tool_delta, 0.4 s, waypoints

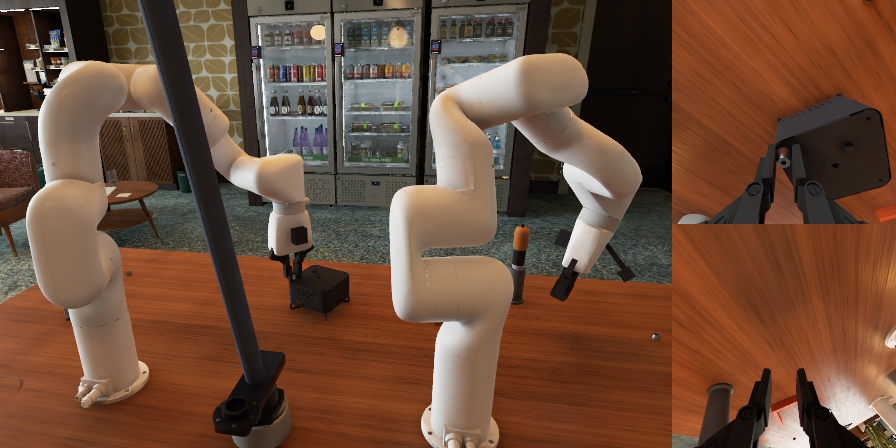R 491 469 889, -38 92 -10, -56 -31 -77, 26. L -118 467 1016, 0 100 0, 83 0 55, 17. Camera 582, -1 33 94, 100 2 0

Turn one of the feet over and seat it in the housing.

R638422478529521505500 L500499501500500500491
